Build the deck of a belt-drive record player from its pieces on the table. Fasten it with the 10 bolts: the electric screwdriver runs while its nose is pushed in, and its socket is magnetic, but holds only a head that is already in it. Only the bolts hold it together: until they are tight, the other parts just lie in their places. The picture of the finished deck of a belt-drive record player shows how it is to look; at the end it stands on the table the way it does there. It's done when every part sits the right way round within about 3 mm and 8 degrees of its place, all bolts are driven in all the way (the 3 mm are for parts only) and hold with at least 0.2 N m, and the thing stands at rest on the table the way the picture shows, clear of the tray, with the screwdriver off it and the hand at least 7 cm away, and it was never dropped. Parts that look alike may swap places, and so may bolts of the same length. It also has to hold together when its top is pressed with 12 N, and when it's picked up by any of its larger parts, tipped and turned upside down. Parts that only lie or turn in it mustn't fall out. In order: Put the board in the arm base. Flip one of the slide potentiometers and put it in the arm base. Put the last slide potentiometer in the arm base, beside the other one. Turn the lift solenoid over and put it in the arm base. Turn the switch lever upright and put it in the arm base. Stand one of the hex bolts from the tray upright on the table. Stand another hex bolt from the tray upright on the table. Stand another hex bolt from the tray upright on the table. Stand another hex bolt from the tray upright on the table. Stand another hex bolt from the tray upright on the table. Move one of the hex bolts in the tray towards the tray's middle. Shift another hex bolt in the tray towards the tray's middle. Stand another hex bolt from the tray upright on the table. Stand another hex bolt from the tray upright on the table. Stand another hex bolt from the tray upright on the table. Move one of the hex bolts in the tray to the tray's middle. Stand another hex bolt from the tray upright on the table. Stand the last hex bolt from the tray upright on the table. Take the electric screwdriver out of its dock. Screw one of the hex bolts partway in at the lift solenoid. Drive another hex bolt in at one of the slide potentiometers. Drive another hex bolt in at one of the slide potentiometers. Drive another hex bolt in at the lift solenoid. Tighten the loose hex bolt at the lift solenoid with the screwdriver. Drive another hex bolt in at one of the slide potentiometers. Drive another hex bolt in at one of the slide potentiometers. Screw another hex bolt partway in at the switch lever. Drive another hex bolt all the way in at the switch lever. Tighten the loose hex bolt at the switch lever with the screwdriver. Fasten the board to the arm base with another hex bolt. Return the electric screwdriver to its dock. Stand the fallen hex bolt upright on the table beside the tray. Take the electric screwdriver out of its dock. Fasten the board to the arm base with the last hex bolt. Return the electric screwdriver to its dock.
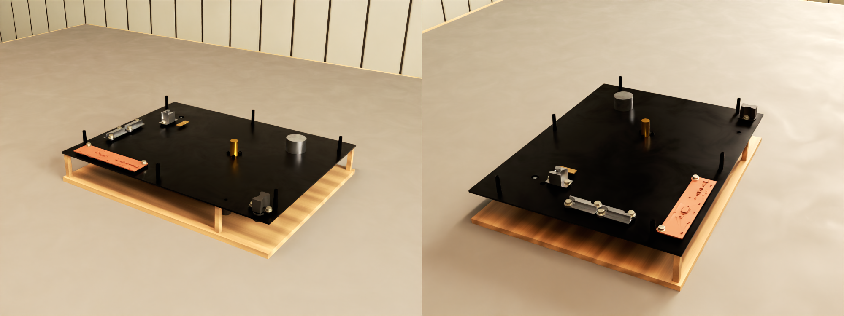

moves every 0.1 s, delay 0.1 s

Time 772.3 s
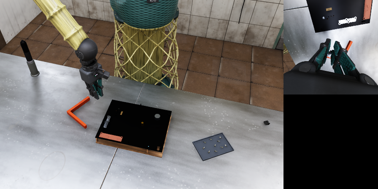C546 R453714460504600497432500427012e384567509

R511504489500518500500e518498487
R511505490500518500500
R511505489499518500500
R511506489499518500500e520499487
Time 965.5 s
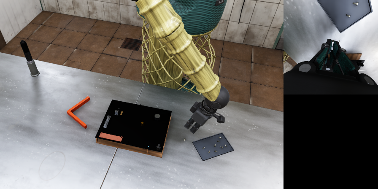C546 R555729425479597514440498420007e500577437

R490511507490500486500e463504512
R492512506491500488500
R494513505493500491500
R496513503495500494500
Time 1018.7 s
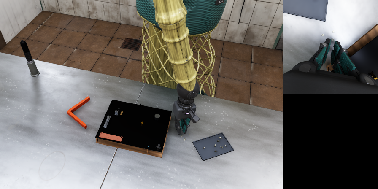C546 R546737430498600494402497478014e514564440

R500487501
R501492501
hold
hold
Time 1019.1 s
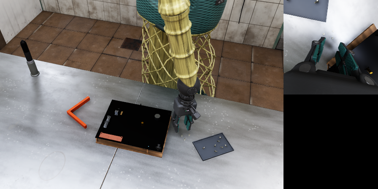C546 R546733430498600494402497478042e517559443

hold
R500499500
hold
hold
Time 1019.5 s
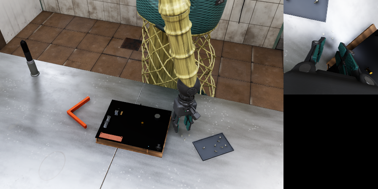C546 R546733430498600494403497478042e517559443

hold
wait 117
R501498500501501501500e504499500
R503495498504502501500e504497501
R507493496506503501500e495499502
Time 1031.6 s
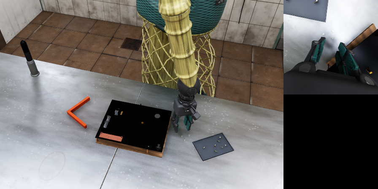C546 R546733430497600495402496479042e518559443

R511493494510505502500e468512499
R513494492514507502500
R514496491517508501500
R515498491517509501500
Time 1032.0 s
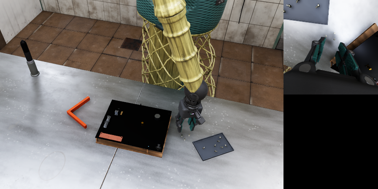C546 R550730427495599509401496485042e507563443

R517498491517509501500
R518498491516509500500
R517498491516509499500
R515499490516509499500
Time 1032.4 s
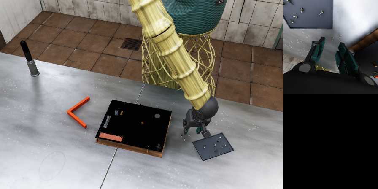C546 R556729423497594534400498497042e496577438

R515501489517509499500
R516501489517509498500
R517501490516509497500
R516501491516509497500e504532490
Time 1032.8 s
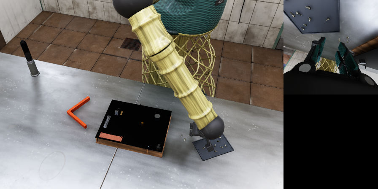C546 R563729418504583556401498510042e497590433

R516502491516509497500
R516503491516510496500
R517503491515510495500
R516504491515509495500
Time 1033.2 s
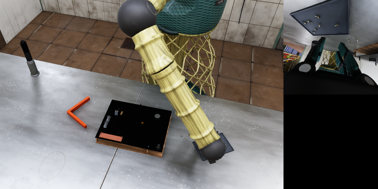C546 R570730414517567573403499523042e500603429

R516504491515509495500
R515505491514508495500
R511506493511507496500
R508506495508505497500
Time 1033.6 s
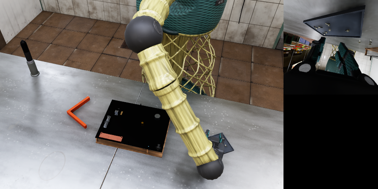C546 R577731410531548582406500535042e505616425

R506506497505504497500
R505505498504503498500
R503503499
hold
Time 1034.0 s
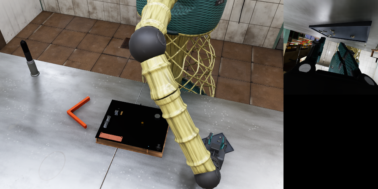C546 R579734408538538584409500541042e508623424

hold
hold
hold
hold
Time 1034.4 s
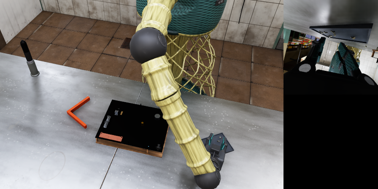C546 R580734408538538584409500541042e508624424

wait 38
R500500501500500500471
R500501502501500499500
R501502502502499498500
R501503502504499497500
